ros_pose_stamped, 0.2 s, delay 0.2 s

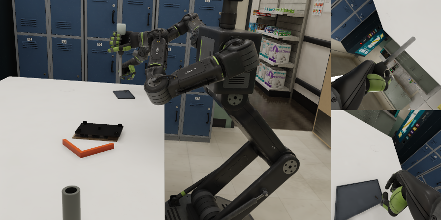R 373 -532 73, 7 6 -100, 82 -58 2, 1, tips 17 35 106, 18 59 108, 7 44 74, -10 40 66, -21 39 60. L 498 -91 323, 92 40 -6, -38 91 16, 0, tips 35 -64 103, 20 -37 68, 5 -36 69, -9 -31 65, -21 -29 64. Base. Camera 553 1269 507, -22 -92 -31, -98 21 7
right_pose: {position: {x: 0.3726, y: -0.5324, z: 0.0728}, orientation: {x: -0.887, y: -0.460, z: -0.046, w: 0.012}}
right_gripper: {position: 0.0014}
right_thumb: {thumb_x: 0.0174, thumb_y: 0.0349, thumb_z: 0.1060}
right_index: {index_x: 0.0182, index_y: 0.0590, index_z: 0.1081}
right_middle: {middle_x: 0.0066, middle_y: 0.0436, middle_z: 0.0744}
right_ring: {ring_x: -0.0100, ring_y: 0.0402, ring_z: 0.0658}
right_little: {little_x: -0.0209, little_y: 0.0387, little_z: 0.0595}
left_pose: {position: {x: 0.4983, y: -0.0913, z: 0.3228}, orientation: {x: -0.089, y: 0.724, z: 0.193, w: 0.656}}
left_gripper: {position: 0.0000}
left_thumb: {thumb_x: 0.0350, thumb_y: -0.0636, thumb_z: 0.1027}
left_index: {index_x: 0.0200, index_y: -0.0373, index_z: 0.0684}
left_middle: {middle_x: 0.0052, middle_y: -0.0359, middle_z: 0.0687}
left_ring: {ring_x: -0.0088, ring_y: -0.0312, ring_z: 0.0653}
left_little: {little_x: -0.0213, little_y: -0.0294, little_z: 0.0637}
base: {forward: 0.0000, left: 0.0000, turn_left: 0.000}

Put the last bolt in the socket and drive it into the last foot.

right_pose: {position: {x: 0.3633, y: -0.5344, z: 0.0429}, orientation: {x: -0.929, y: -0.358, z: -0.088, w: 0.012}}
right_gripper: {position: 0.0012}
right_thumb: {thumb_x: 0.0175, thumb_y: 0.0349, thumb_z: 0.1060}
right_index: {index_x: 0.0179, index_y: 0.0589, index_z: 0.1081}
right_middle: {middle_x: 0.0066, middle_y: 0.0437, middle_z: 0.0746}
right_little: {little_x: -0.0207, little_y: 0.0387, little_z: 0.0595}
left_pose: {position: {x: 0.4980, y: -0.0913, z: 0.3233}, orientation: {x: -0.089, y: 0.726, z: 0.192, w: 0.654}}
left_thumb: {thumb_x: 0.0345, thumb_y: -0.0645, thumb_z: 0.1022}
left_index: {index_x: 0.0210, index_y: -0.0444, index_z: 0.0576}
left_middle: {middle_x: 0.0049, middle_y: -0.0449, middle_z: 0.0568}
left_ring: {ring_x: -0.0108, ring_y: -0.0422, ring_z: 0.0513}
left_little: {little_x: -0.0226, little_y: -0.0405, little_z: 0.0469}
base: {forward: -0.0001, left: 0.0001, turn_left: 0.000}
